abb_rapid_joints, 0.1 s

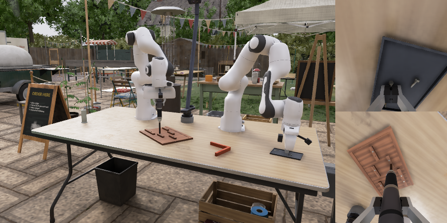R joints -20 7 63 133 -9 43 16, 438 -10 218, 1 1 -100, 54 -84 -1, 30. L joints -68 29 15 136 -18 19 -122, 373 729 17, 0 -4 -100, 100 10 -1, 2. Camera 1811 738 511, -87 -44 -21, -45 89 0
T_ROB_R: MoveAbsJ [-20.3,7.1,63.2,133.0,-8.7,43.5,16.1], vmax, fine, tool0;
T_ROB_R: g_MoveTo 29.7;
T_ROB_L: MoveAbsJ [-68.0,29.2,14.9,136.0,-18.3,18.8,-121.8], vmax, fine, tool0;
T_ROB_L: g_MoveTo 1.6;

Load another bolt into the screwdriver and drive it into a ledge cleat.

T_ROB_R: MoveAbsJ [-20.0,7.6,62.9,133.4,-9.4,42.7,16.7], vmax, fine, tool0;
T_ROB_R: g_MoveTo 0.0;
T_ROB_L: MoveAbsJ [-68.7,27.9,15.7,136.4,-17.7,19.6,-122.2], vmax, fine, tool0;
T_ROB_L: g_MoveTo 0.0;
